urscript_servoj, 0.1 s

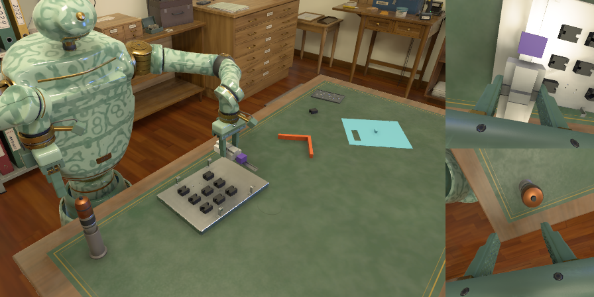R joints 119 59 -87 122 -117 124 -61, 428 -251 248, 0 0 -100, 99 -13 0, 60. L joints 87 54 -74 106 -138 118 7, 509 278 112, 0 1 -100, -6 -100 -1, 47. Torso joints 228. Base. Camera 1140 -439 775, -56 61 -57, 74 67 -1
servoj([2.0853, 1.0263, -1.5232, 2.1238, -2.0412, 2.1603, -1.0622]) # right
rq_move(115) # right
servoj([1.5227, 0.9397, -1.2902, 1.8427, -2.4129, 2.0620, 0.1181]) # left
rq_move(147) # left
set_torso([0.228])
set_base([0.000, 0.000, 0.0000])

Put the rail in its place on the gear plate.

servoj([1.5198, 0.9410, -1.2898, 1.8413, -2.4130, 2.0585, 0.1173]) # left
rq_move(171) # left
